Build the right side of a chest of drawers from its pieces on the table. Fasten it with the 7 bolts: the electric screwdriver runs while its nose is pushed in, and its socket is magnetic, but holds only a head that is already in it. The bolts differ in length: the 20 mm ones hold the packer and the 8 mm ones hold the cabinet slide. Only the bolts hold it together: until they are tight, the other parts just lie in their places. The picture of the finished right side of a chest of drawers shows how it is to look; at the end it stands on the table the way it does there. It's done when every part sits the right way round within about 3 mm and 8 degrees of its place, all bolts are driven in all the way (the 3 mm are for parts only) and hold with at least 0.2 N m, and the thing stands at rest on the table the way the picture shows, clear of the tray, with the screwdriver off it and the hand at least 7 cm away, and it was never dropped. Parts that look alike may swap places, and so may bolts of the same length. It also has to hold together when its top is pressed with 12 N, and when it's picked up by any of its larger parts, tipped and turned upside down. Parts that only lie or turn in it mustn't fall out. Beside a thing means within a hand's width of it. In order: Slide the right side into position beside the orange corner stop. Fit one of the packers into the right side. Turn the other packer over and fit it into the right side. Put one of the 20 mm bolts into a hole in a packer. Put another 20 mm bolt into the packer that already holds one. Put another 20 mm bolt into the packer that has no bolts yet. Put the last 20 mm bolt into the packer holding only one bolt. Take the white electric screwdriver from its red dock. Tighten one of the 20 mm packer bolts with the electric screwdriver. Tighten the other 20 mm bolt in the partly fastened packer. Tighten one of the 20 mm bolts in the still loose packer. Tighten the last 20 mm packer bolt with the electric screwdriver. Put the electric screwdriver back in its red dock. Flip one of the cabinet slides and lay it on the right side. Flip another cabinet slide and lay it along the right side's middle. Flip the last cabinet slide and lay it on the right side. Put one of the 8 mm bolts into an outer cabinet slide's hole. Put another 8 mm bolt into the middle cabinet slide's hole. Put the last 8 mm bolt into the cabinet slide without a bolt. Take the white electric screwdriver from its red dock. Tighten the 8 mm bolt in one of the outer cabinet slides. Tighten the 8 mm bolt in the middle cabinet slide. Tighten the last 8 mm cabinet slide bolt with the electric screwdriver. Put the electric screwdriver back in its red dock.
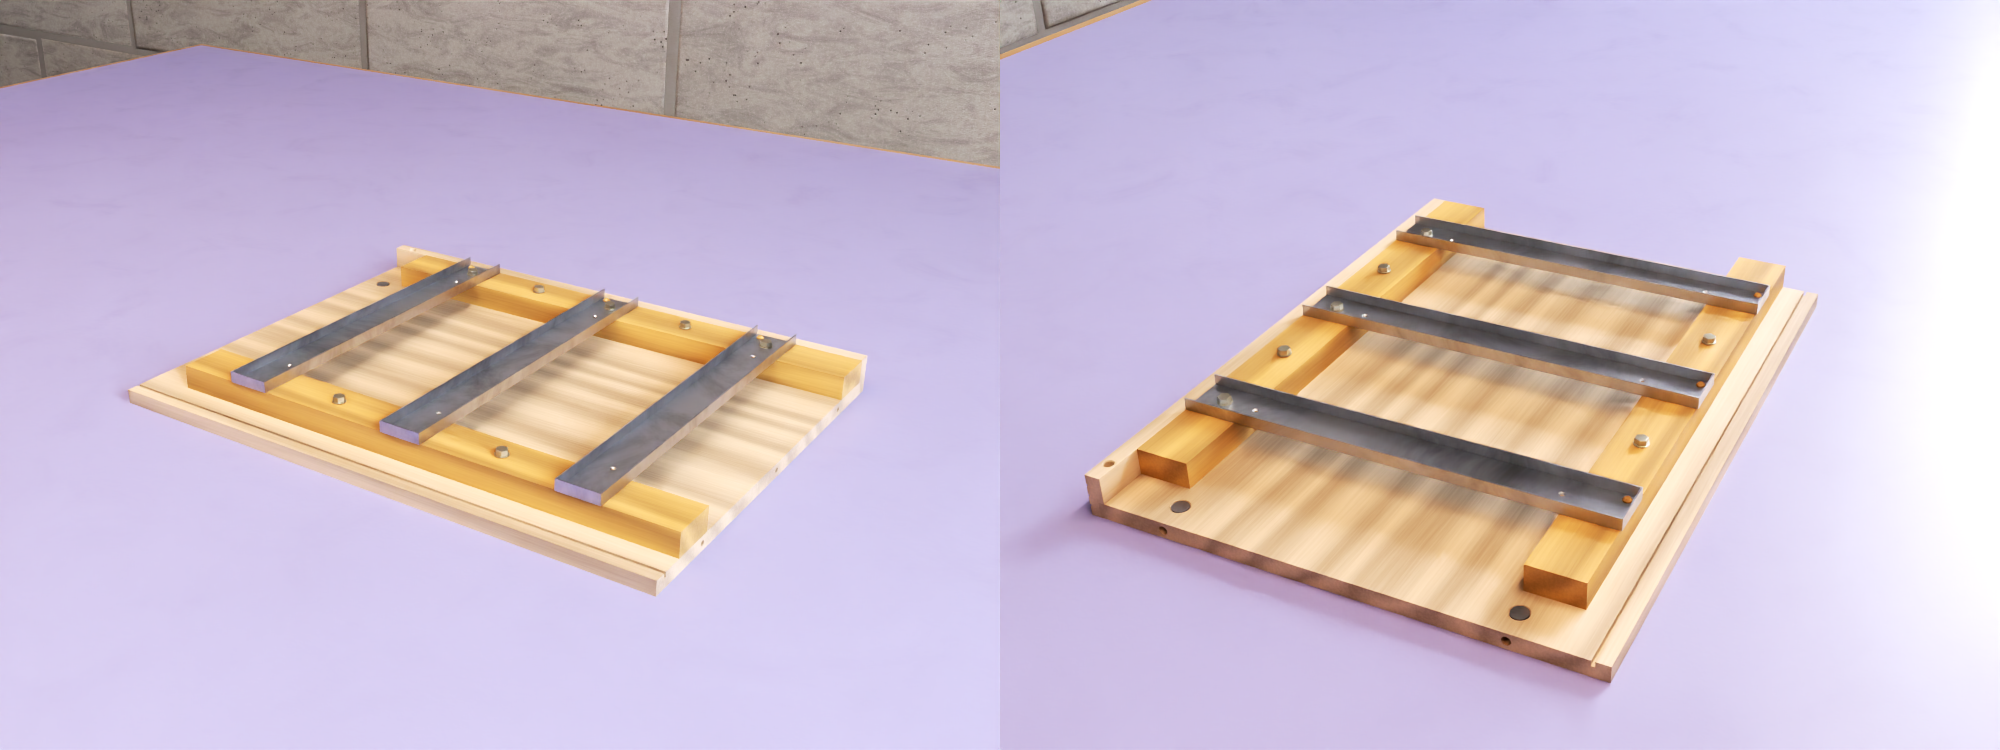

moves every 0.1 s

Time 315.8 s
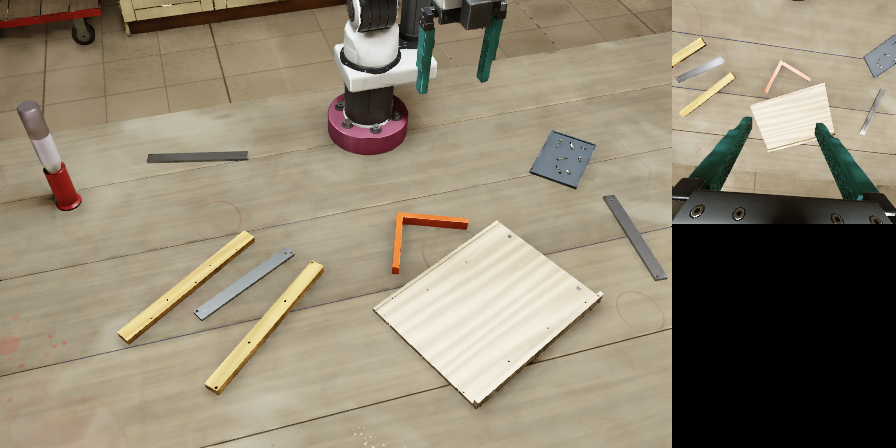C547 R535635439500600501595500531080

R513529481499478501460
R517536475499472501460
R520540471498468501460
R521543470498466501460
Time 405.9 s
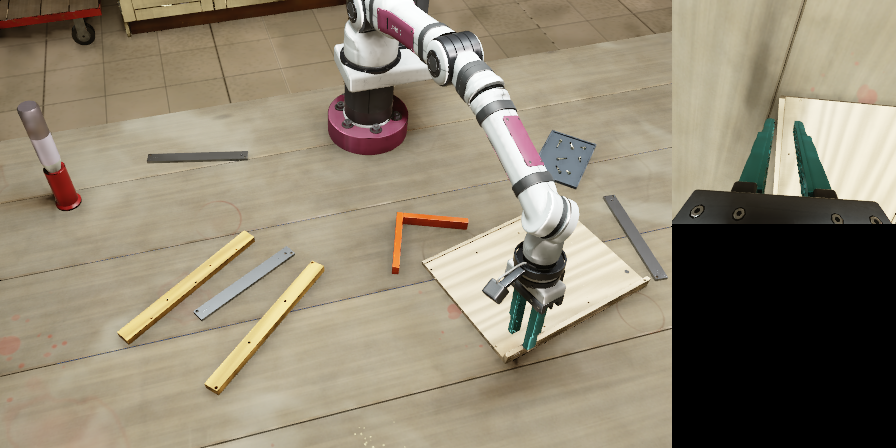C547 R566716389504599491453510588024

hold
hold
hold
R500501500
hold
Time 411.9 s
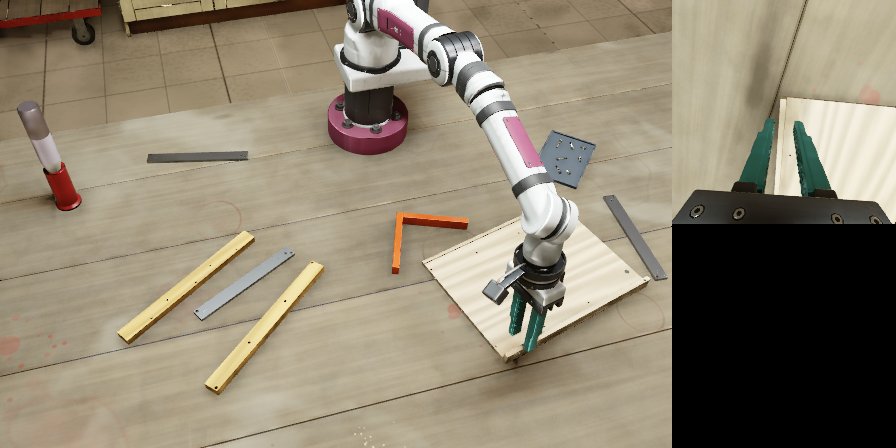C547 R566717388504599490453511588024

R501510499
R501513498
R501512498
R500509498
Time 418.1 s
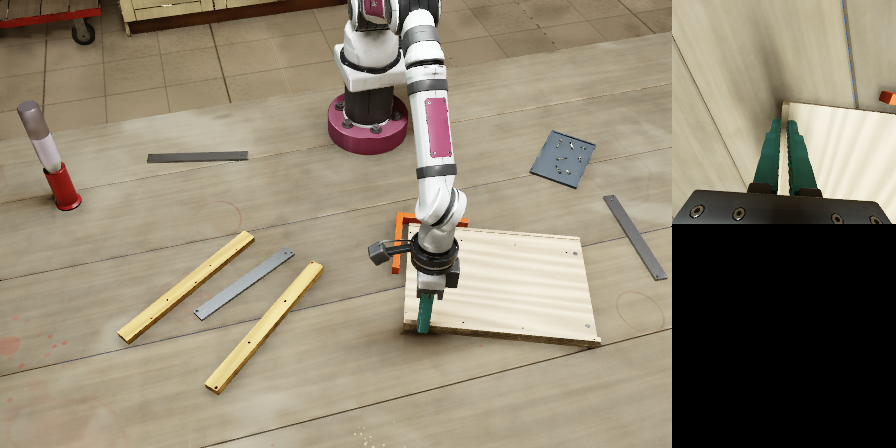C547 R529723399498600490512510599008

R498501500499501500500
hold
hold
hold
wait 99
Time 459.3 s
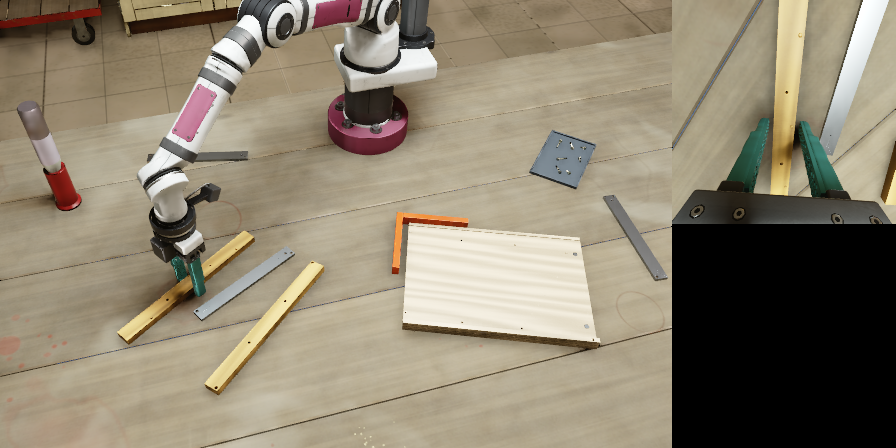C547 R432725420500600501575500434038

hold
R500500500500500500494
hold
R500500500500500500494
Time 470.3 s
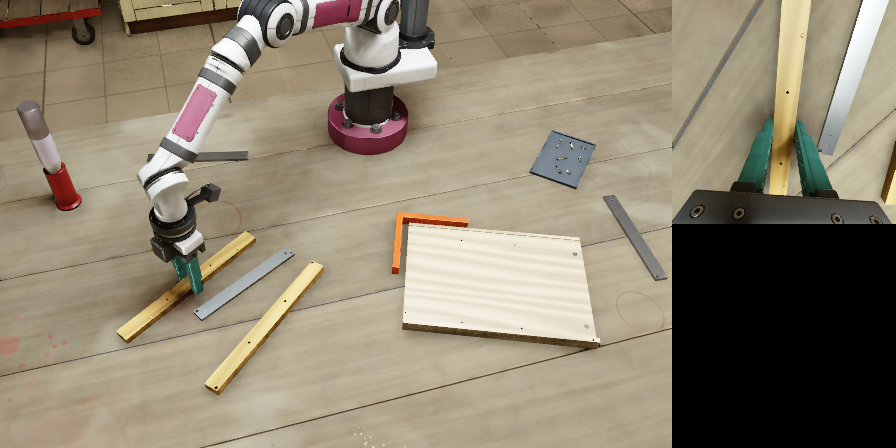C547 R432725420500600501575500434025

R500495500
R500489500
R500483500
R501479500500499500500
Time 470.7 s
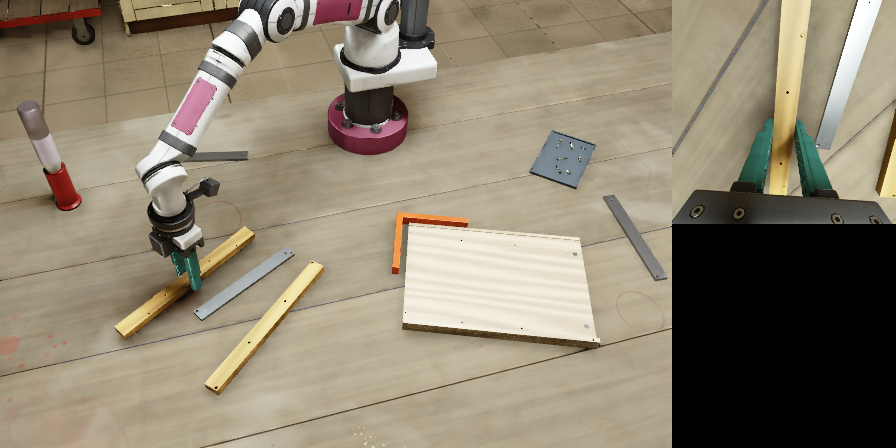C547 R432721420500600501575500434025

R504479500
R509482500500497500500
R514487500500495500500
R522493500500493500500
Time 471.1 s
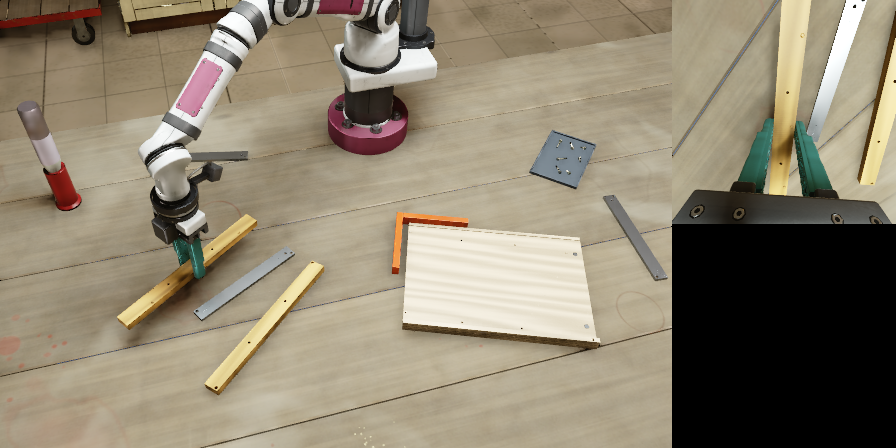C547 R435714420500600500578501437025

R531497500501490500500
R538498502501487499500
R544498503500485499500
R548498504500483499500
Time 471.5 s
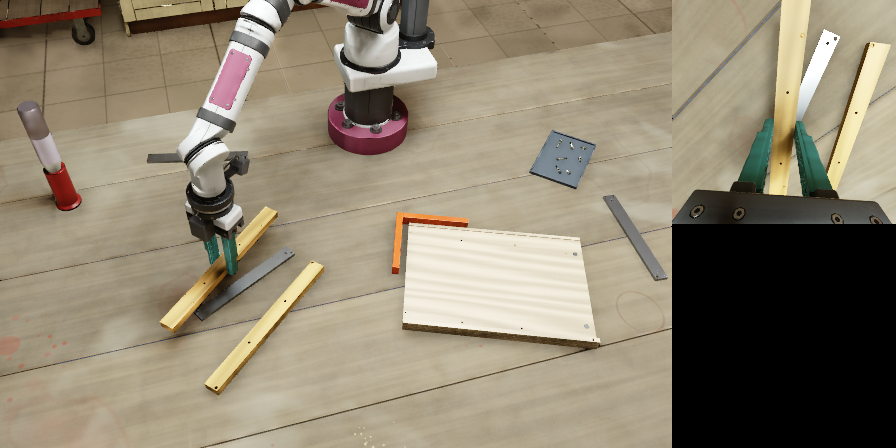C547 R450713421499600500587501451025

R551498506501482499500
R552498507501480499500
R552499507501479499500
R552499507501479499500
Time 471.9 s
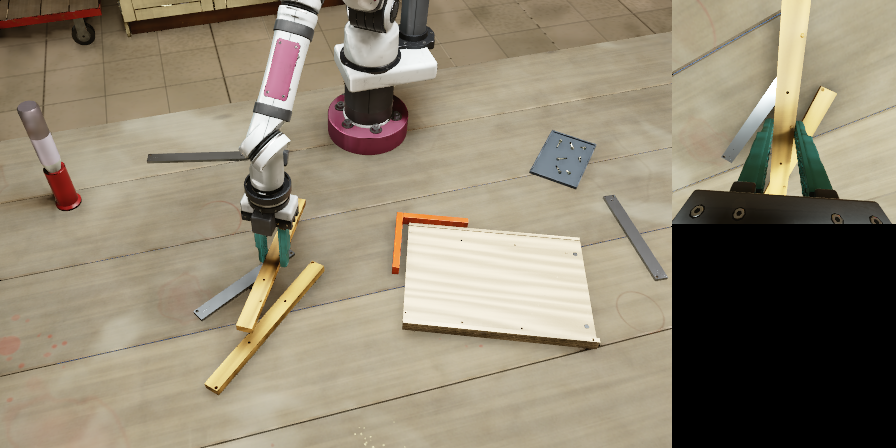C547 R471712424499600501597502477025

R552499508500478499500
R552499510500477499500
R551501512501476499500
R551501513501475499500
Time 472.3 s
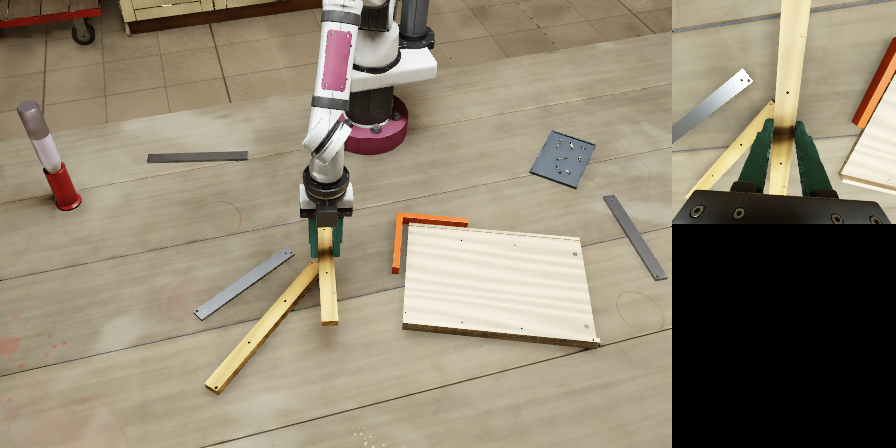C547 R493712428498600500600502510025

R552501513501474499500
R553501513500473499500
R552502514500472498500
R553501514501471498500
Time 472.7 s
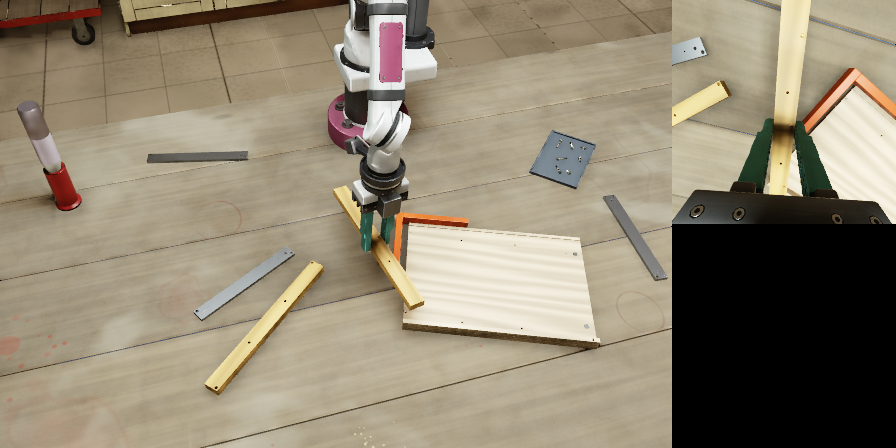C547 R514713434498600499589502546025

R553501512501471499500
R553502510501471499500
R553503510500470499500
R553503510500470498500
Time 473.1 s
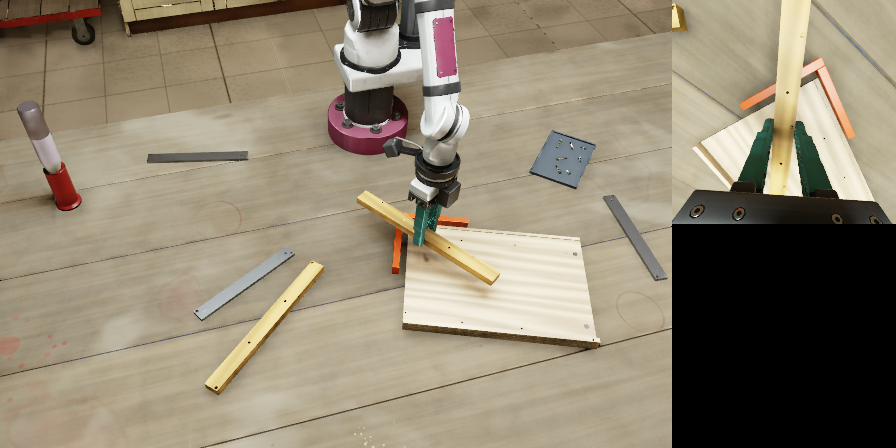C547 R535713439497600500562502578025

R553502511500471498500
R550504511501473499500
R546507510501475499500
R537510508500480499500
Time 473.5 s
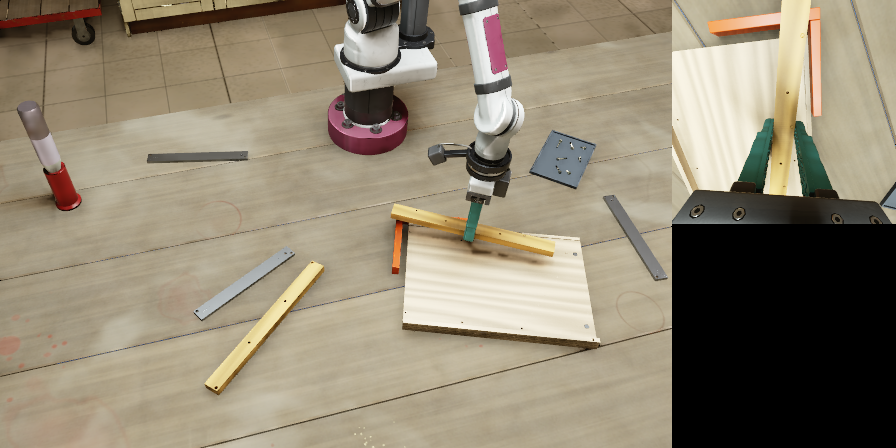C547 R555715443498600500528501596025

R526511505500486498500
R516511502500492499500
R507510499500497499500
R502507499
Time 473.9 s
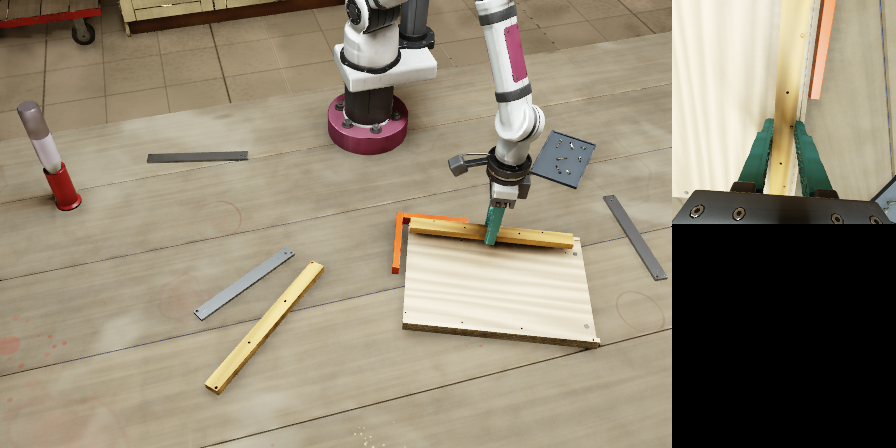C547 R563720445499600499514501599025

hold
hold
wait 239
R499501500
R498505499502499500500
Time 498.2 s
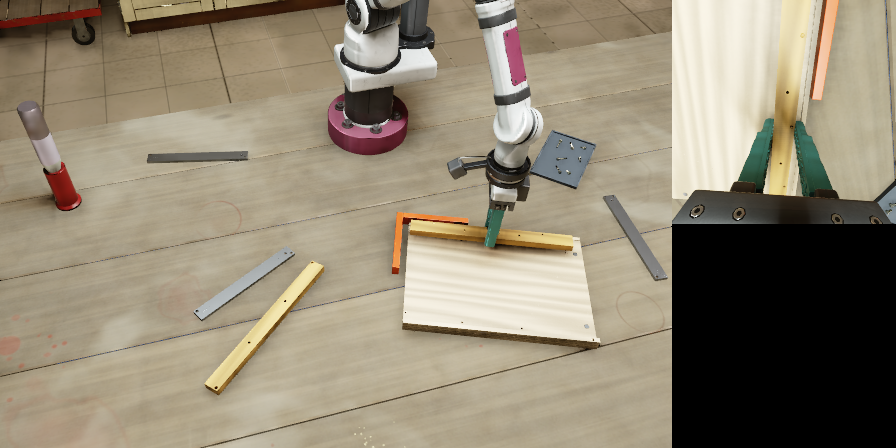C547 R563721445499600499514501599025

R498507499503498500500
R499505499
hold
hold
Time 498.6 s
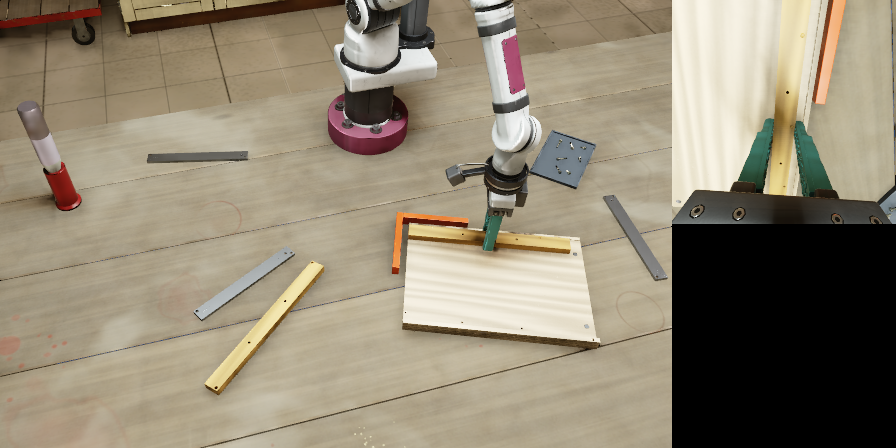C547 R562723444499600502513498599025

R500500500
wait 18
R500501500
R500503500
R500503500
hold
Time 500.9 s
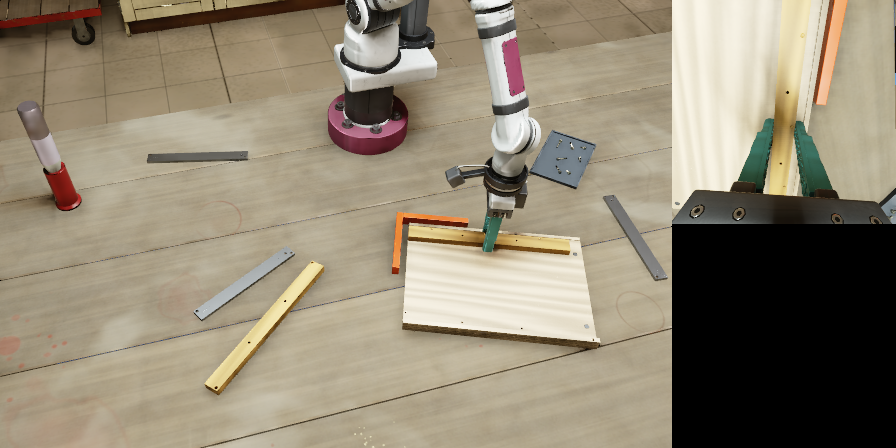C547 R562723444499600502513498599025

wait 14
R500501500500500500514
R500501500500500500506
hold
hold
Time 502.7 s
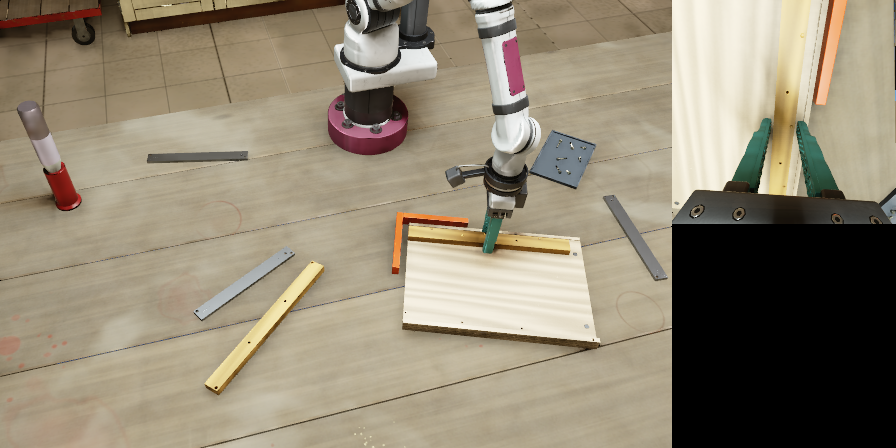C547 R562723444499600502513499599031

hold
hold
hold
hold
hold
hold
hold
hold
hold
hold
hold
hold
hold
hold
hold
hold
hold
hold
hold
hold
hold
hold
hold
hold
hold
hold
hold
hold
hold
hold
hold
hold
hold
hold
hold
hold
hold
hold
hold
hold
hold
hold
hold
hold
hold
hold
hold
hold
hold
hold
hold
hold
hold
hold
hold
hold
hold
hold
hold
hold
hold
hold
hold
hold
hold
hold
R500500500
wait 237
R500498500
R500494500
R500488500
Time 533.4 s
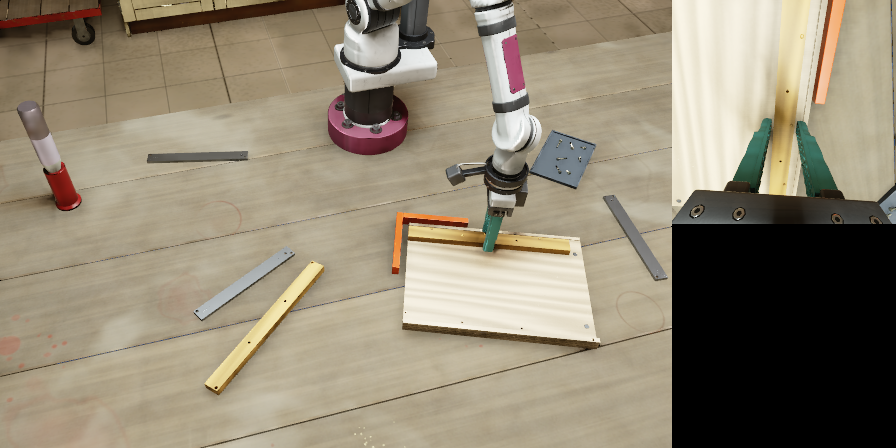C547 R562722444499600502513499599031

R499484500
R498482499500502500500
R494482498500505500500
R486486496499511501500
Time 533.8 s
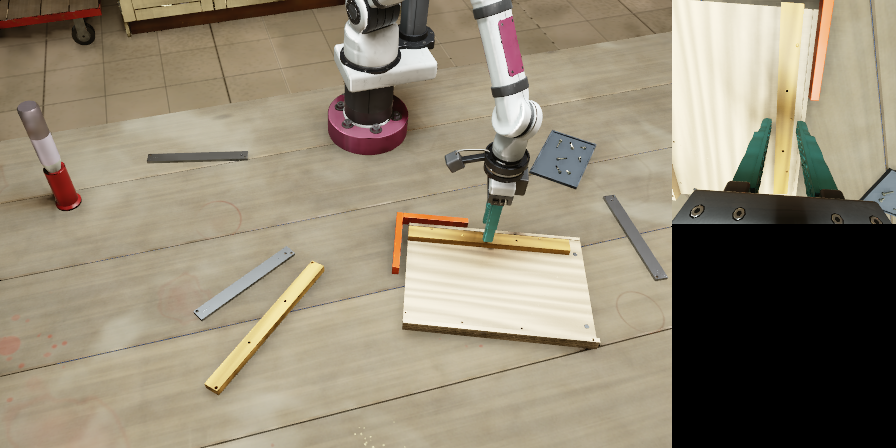C547 R560714444499600501518499598031

R476491493498518501506
R463497489497526502500
R453501487497532502500
R448502486496537502500
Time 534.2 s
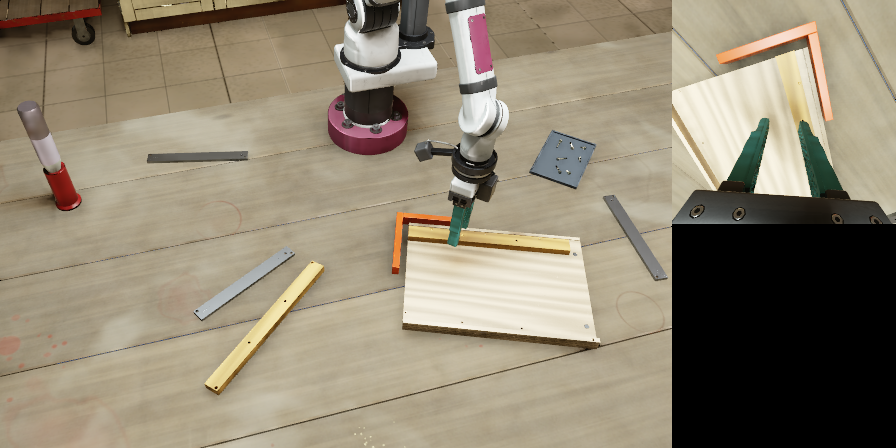C547 R544713439498600498554503584037

R446501486495540501500
R445501486494541501500
R446502486494540501500
R446501486493540501500
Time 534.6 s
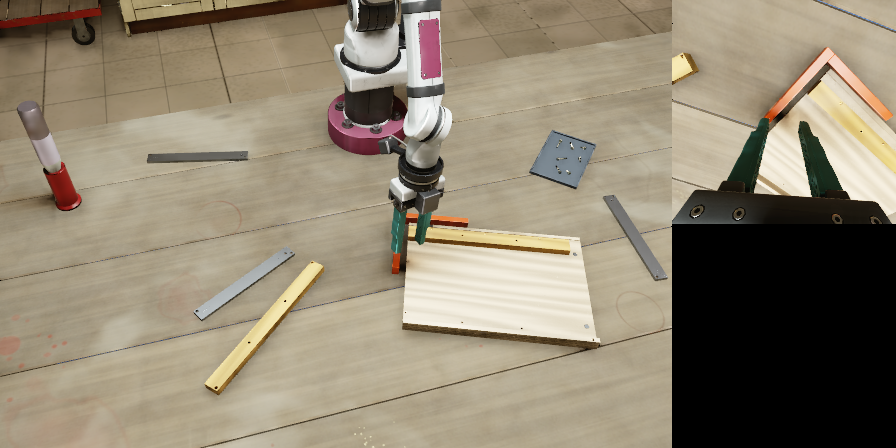C547 R523714433495600492591507541037

R446501486492541500500
R444501486492541499500
R444501486492540499500
R445502488491539499500
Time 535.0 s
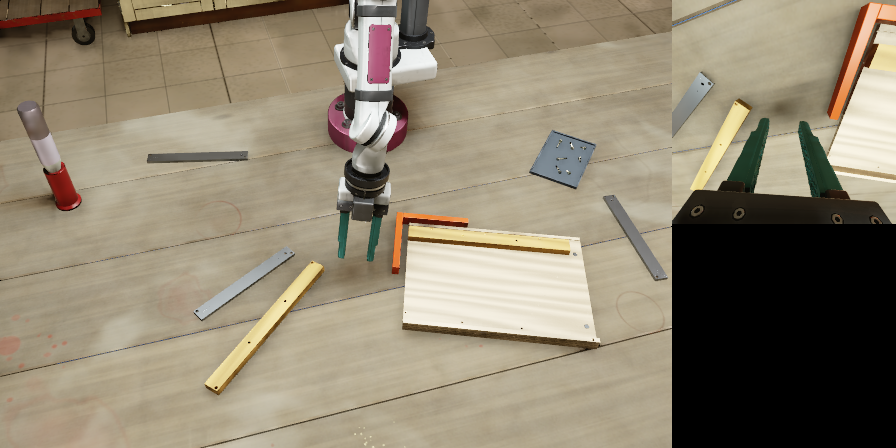C547 R500714427492599485599506484037

R449504490491536499500
R457505492492529499500
R468506494494522499500
R480506496496513500500
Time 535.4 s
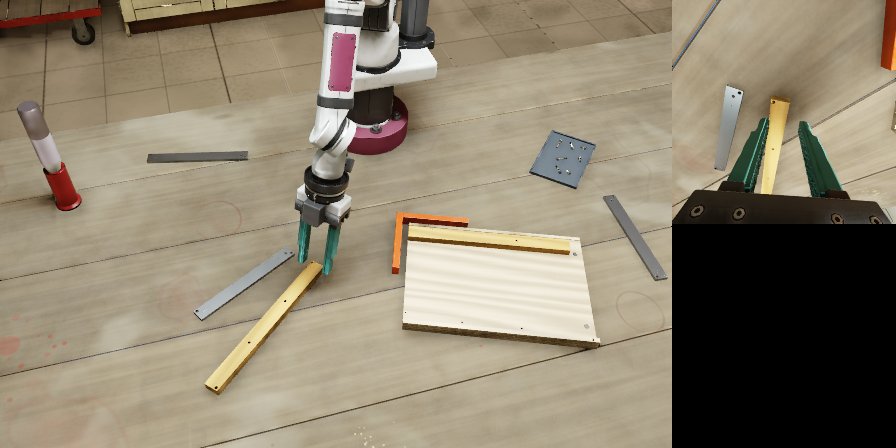C547 R485716424488597480587500450037

R490505497498506501500
hold
hold
hold
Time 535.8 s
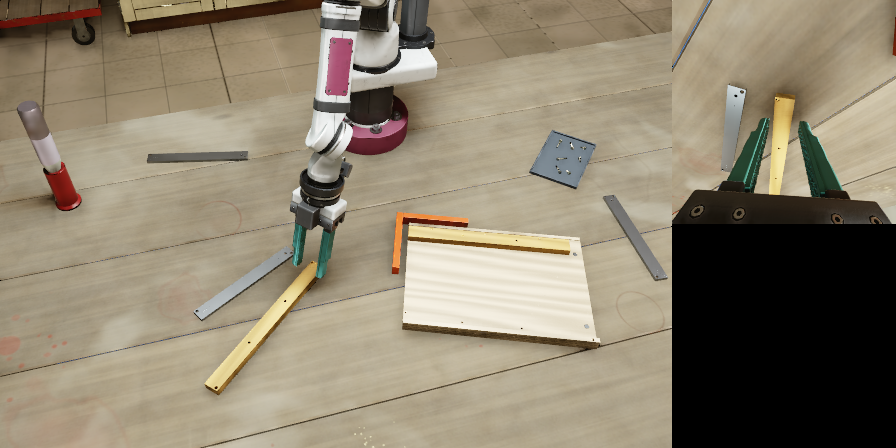C547 R483718424486597479584500445037

hold
hold
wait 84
R500502500
R499504501
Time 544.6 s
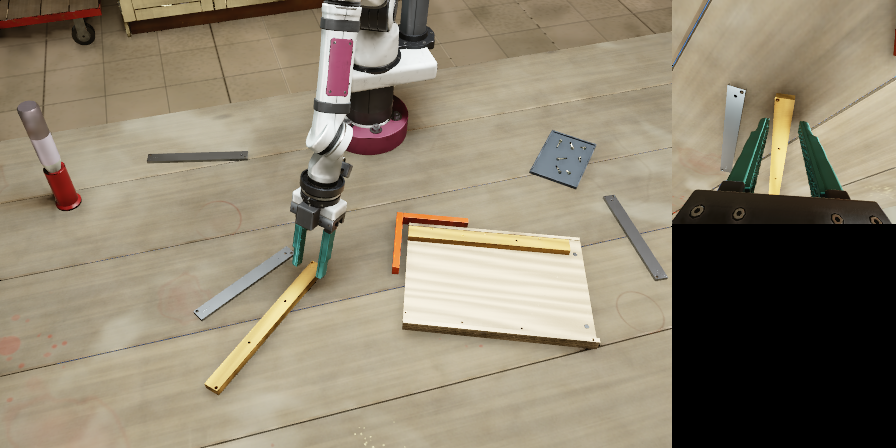C547 R483718424486597479584500446037

R499508501
R499512500
R500513500500501500500
R500511500
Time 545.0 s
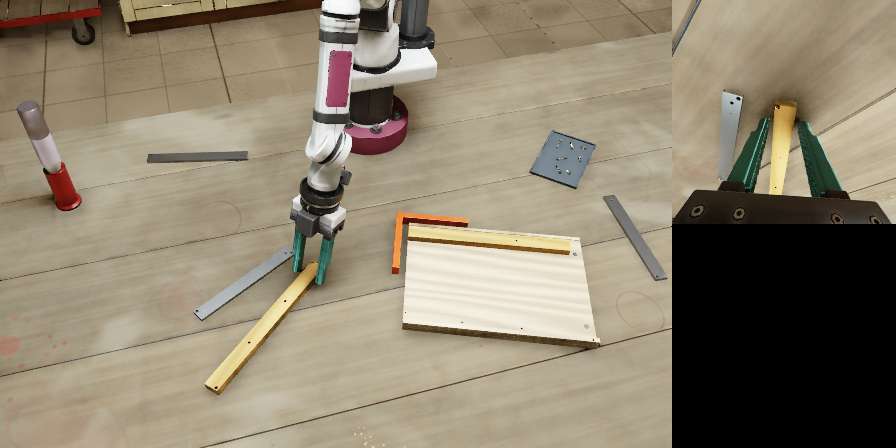C547 R483723424486597479583500445037

R500508500
R500506500
R500503500
hold
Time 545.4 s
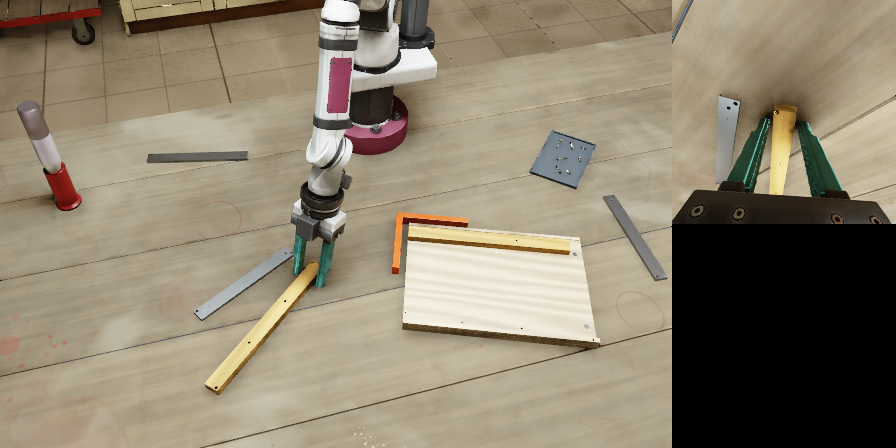C547 R483725424486597479583500445037

hold
R500500500500500500496
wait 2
R500500500500500500496
hold
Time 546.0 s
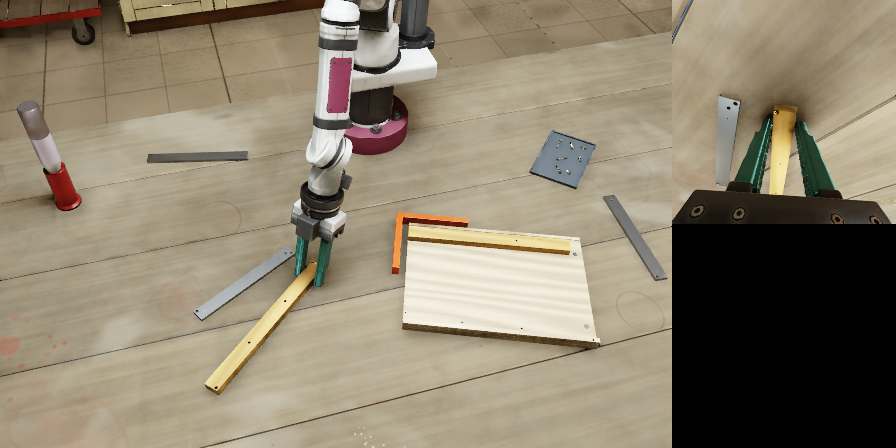C547 R483725424486597479583500445029

R500500500500500500496
hold
R500501500500500500496
hold
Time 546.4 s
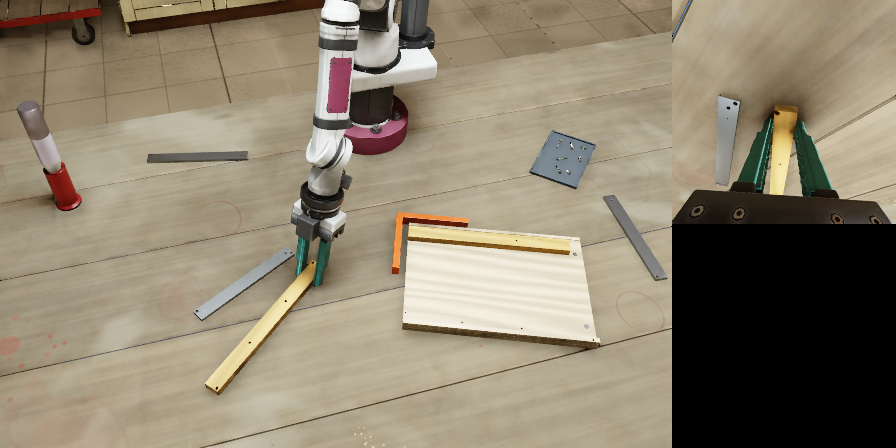C547 R483725424486597479583500445026

R500500500500500500496
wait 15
R500498500
R499495500501500500500
R499487500503500499500
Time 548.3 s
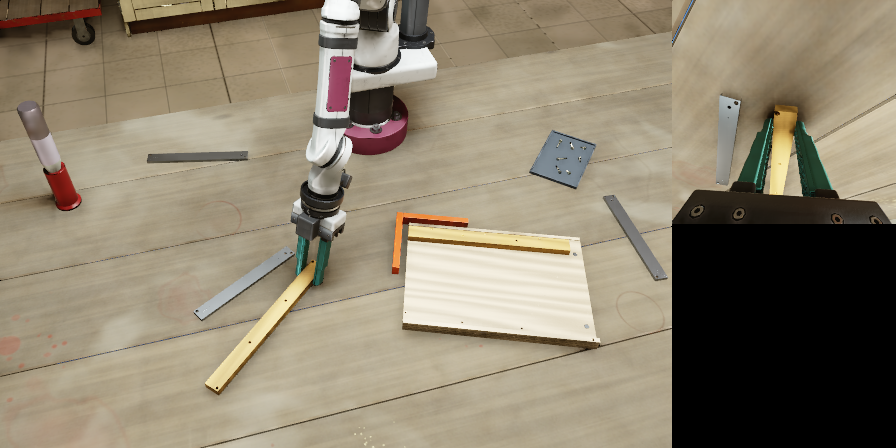C547 R483724424486597479583500445026

R499478500505501497500
R499468502508503494500
R499461502511504491500
R499455504514505489500
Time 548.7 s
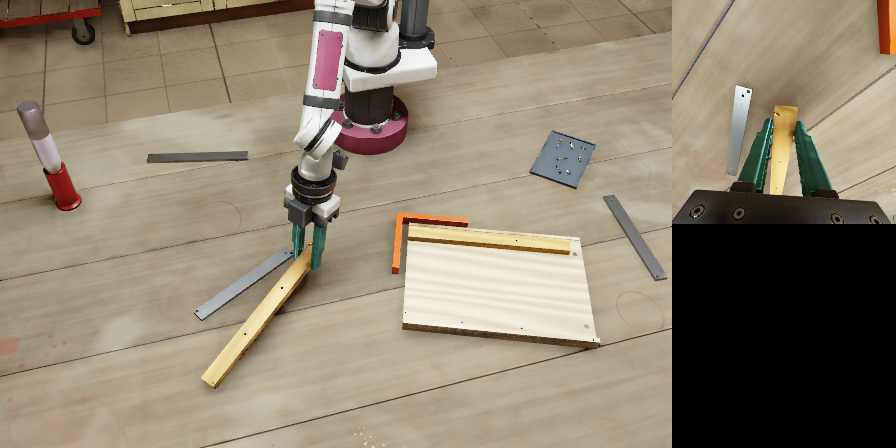C547 R482712425493599490582500442026

R499451506516507488500
R498449508516510486500
R498451510516513485500
R497452512516515484500
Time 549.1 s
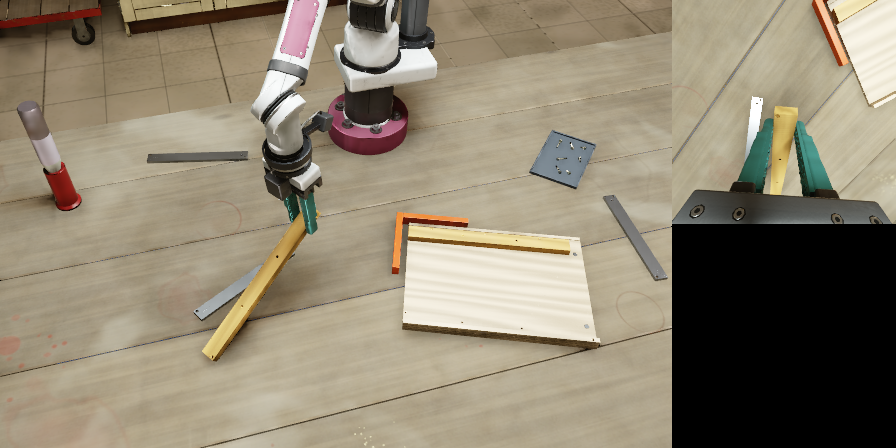C547 R482691428513599512573499432026

R496454513516517484500
R495457513515519482500
R495460514514520481500
R495464516512520480500
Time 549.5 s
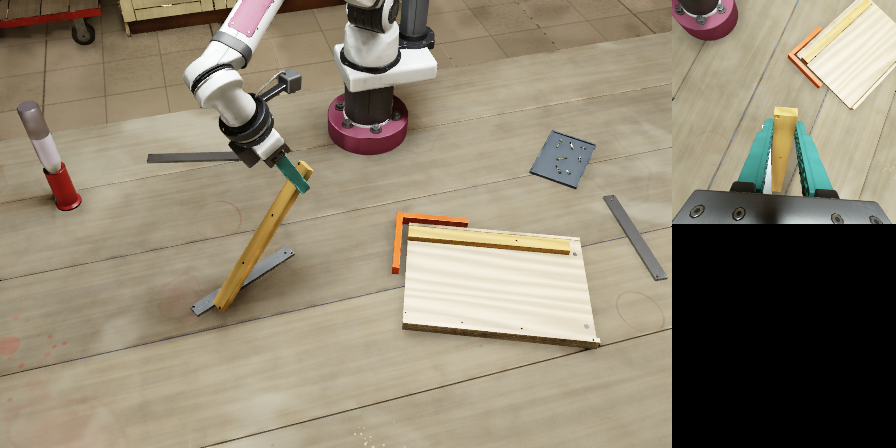C547 R480673433541588524553498415026

R496468517511521480500
R497473517510521480500
R496476516508521479500
R497480516506520478500
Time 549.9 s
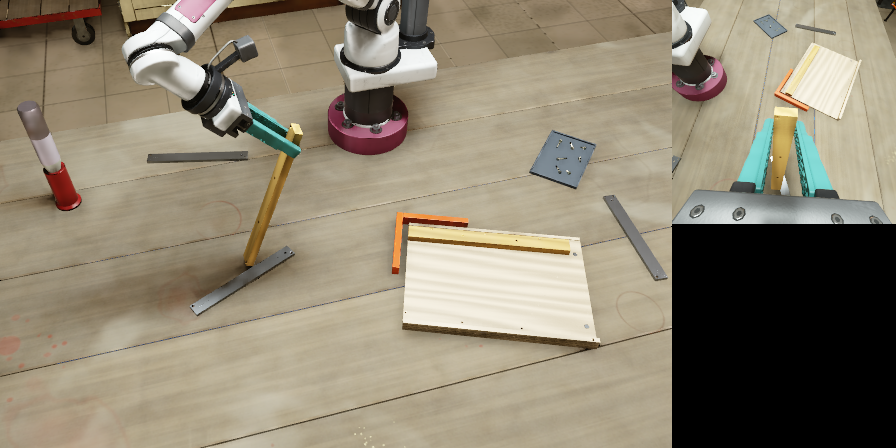C547 R478660439570569517525498403026

R498484516505520478500
R499489515503520478500
R499494514502519477500
R500499513500517476500
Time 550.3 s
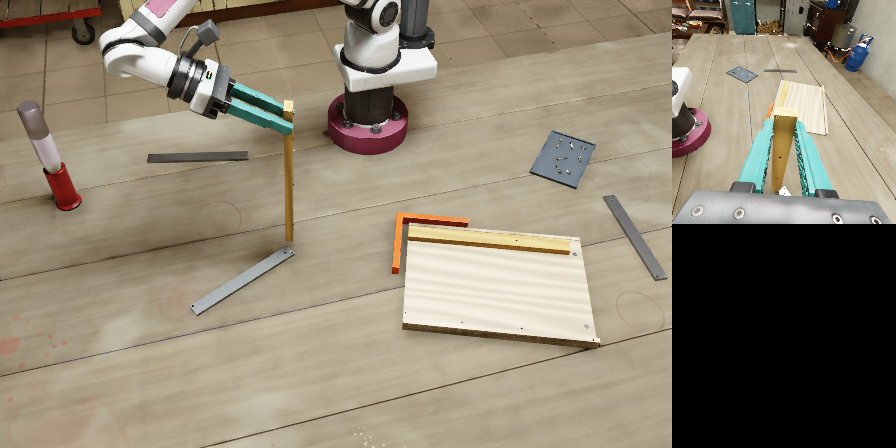C547 R478655445591542495496499400026

R500504512498516476500
R499511510496514475500
R498517509496511477500
R493521508497507483500
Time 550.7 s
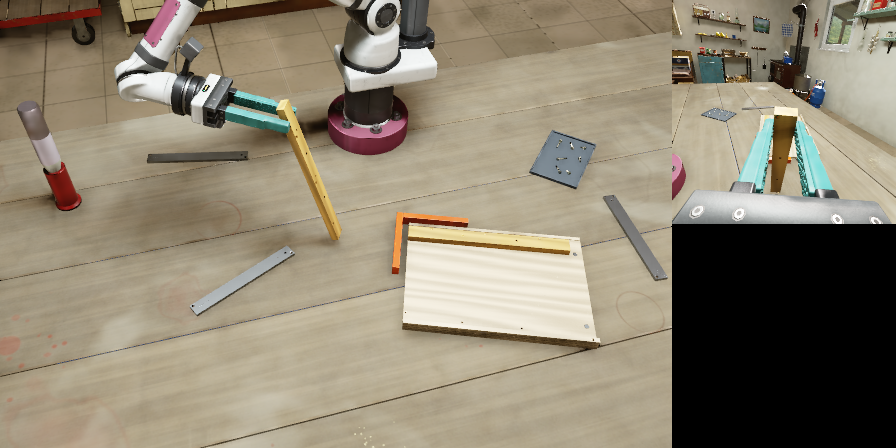C547 R477659450596507475475499403026

R487524509499505492500
R478526509502503504500
R471527510504501514500
R467527511507500522500
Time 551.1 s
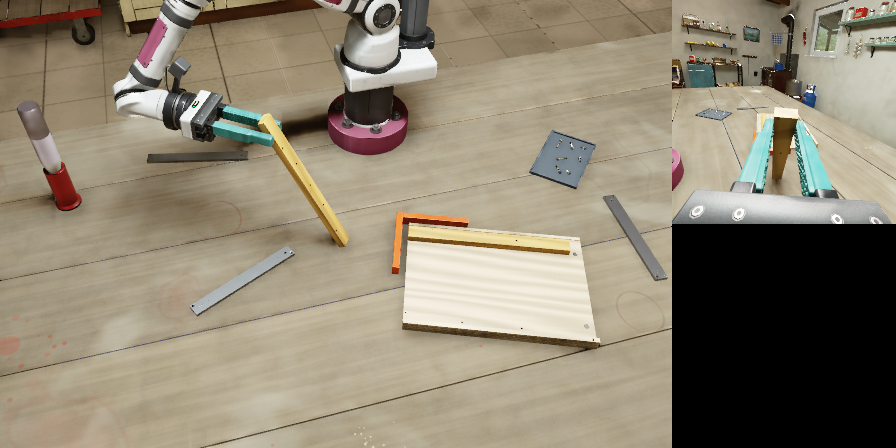C547 R468669453595508470470500405025

R466529511509500527500
R466530511509500529500
R467532511509500530500
R469534511510500530500
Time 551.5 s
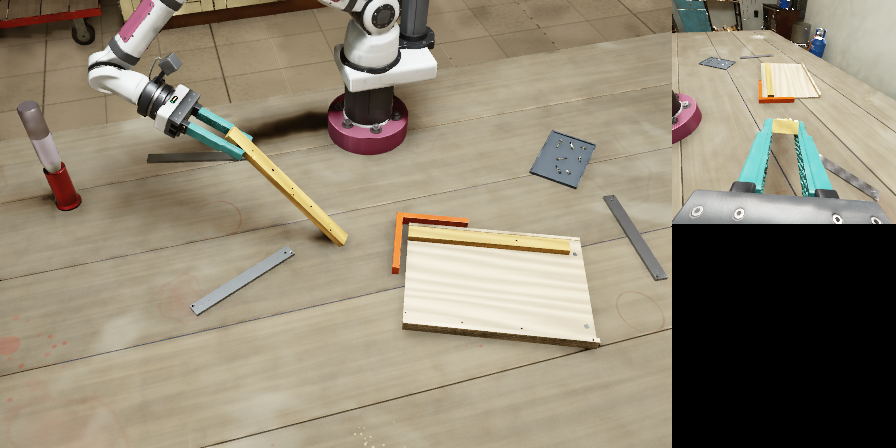C547 R455682458585545473470500405025

R471535510510500531500
R473537508510500531500
R475539507510500530500
R478540506510500530500
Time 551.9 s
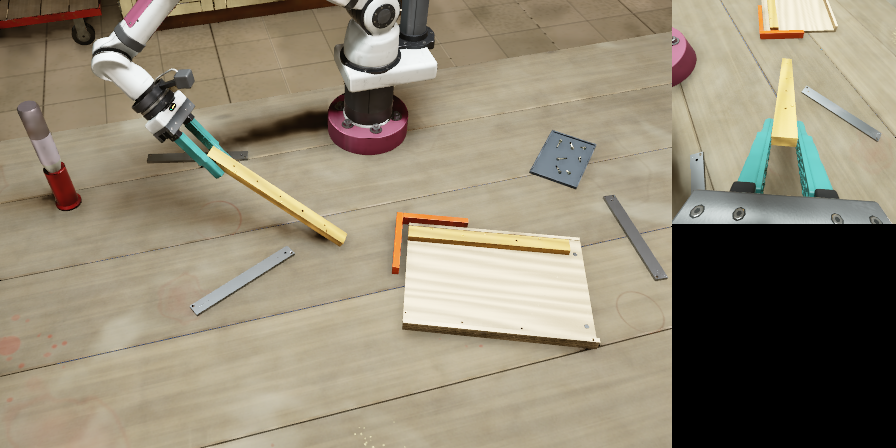C547 R444697462561577481470500405026

R481539506510500530500
R484537505509500529500
R486535504508500527500
R490531502507500523500
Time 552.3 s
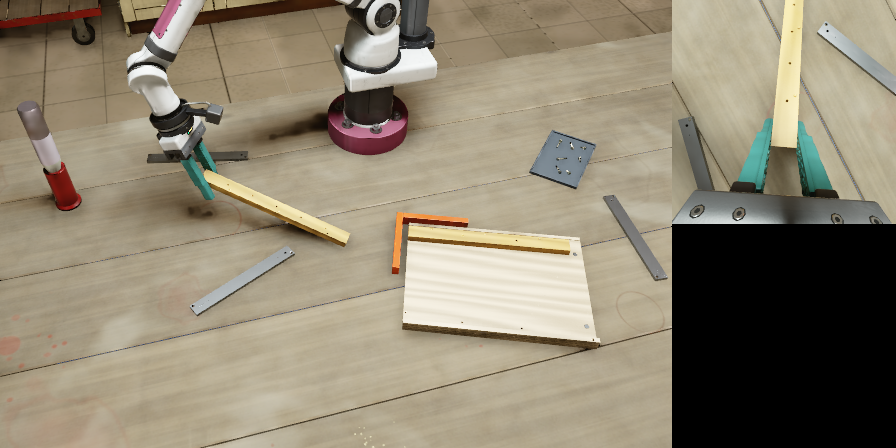C547 R438713464527596492470500405025

R494526501506500519500
R497521500504500515500
R498517499503500512500
R499512499502500508500
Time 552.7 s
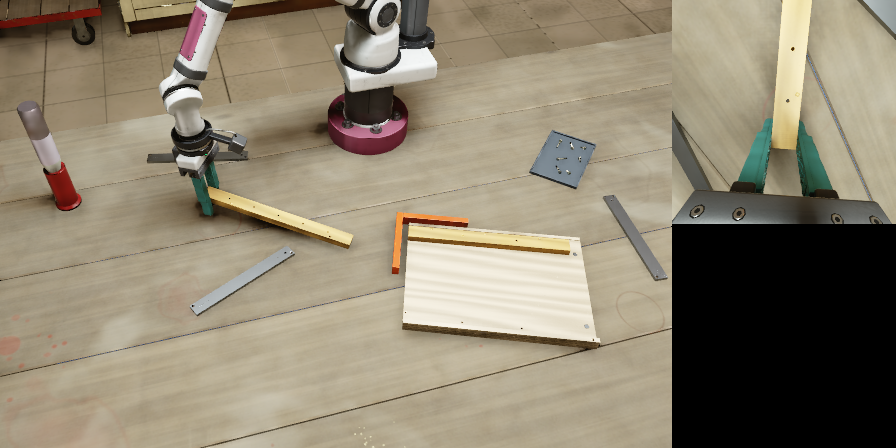C547 R436723464506600498469500405026

R499507499501500505500
R500503499501500503500
R500501499501500502514
R500500500500500501512
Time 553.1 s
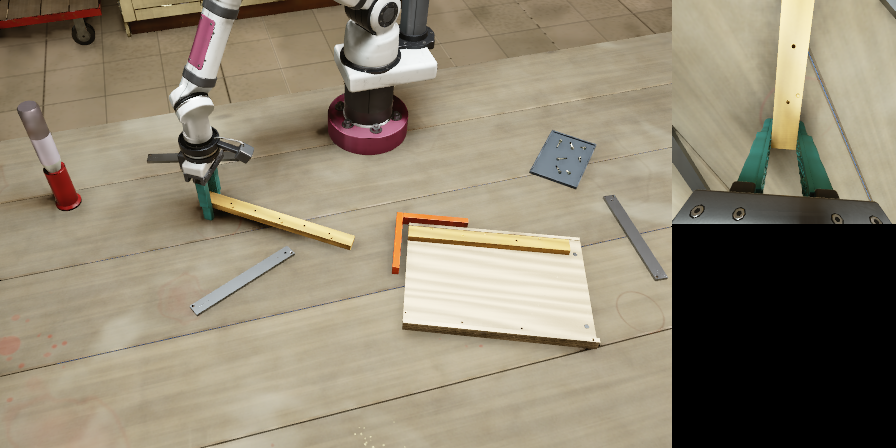C547 R436725464501600500469500405026

hold
hold
hold
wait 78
R500498500
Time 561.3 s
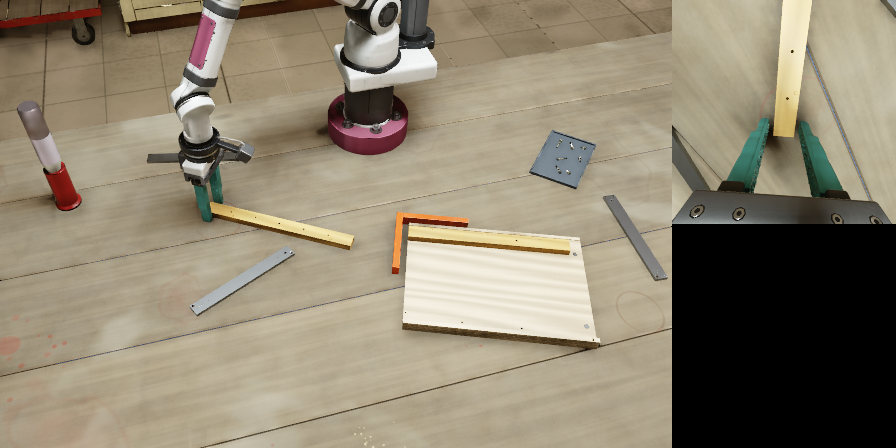C547 R436725464500600499469499405038

R499496500
R499492500
R500487500
R501482500
